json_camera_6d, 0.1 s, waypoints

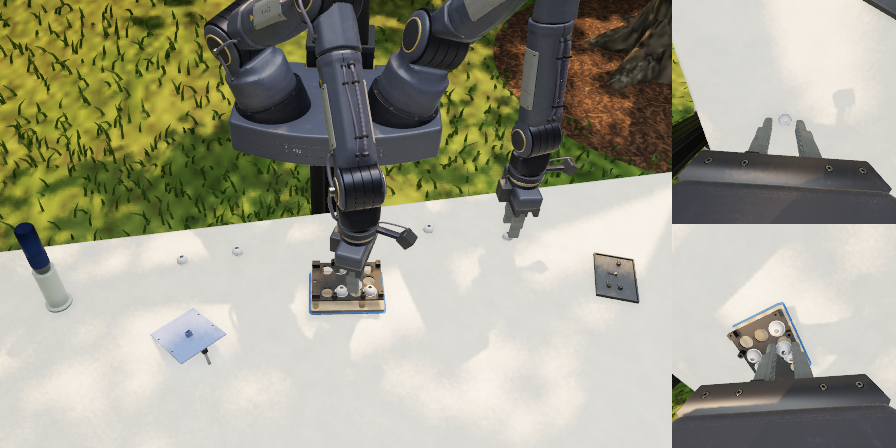R 36 103 1125, 0 72 70, -32 66 -68, 21. L 363 2 1278, -1 72 69, 5 69 -72, 33. Base. Camera 920, 0 -72 -69
{"right": {"position": [0.036, 0.103, 1.125], "rotation": [0.948, 0.224, -0.226, -0.318, 0.658, -0.682], "gripper": 0.021}, "left": {"position": [0.363, 0.002, 1.278], "rotation": [0.999, -0.028, 0.037, 0.047, 0.690, -0.722], "gripper": 0.033}, "base": [0.000, 0.000, 0.000]}

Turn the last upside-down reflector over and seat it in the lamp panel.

{"right": {"position": [0.036, 0.113, 1.133], "rotation": [0.948, 0.221, -0.227, -0.317, 0.658, -0.683], "gripper": 0.018}, "left": {"position": [0.363, 0.002, 1.277], "rotation": [0.998, -0.030, 0.052, 0.058, 0.692, -0.719], "gripper": 0.033}, "base": [0.000, -0.001, 0.000]}
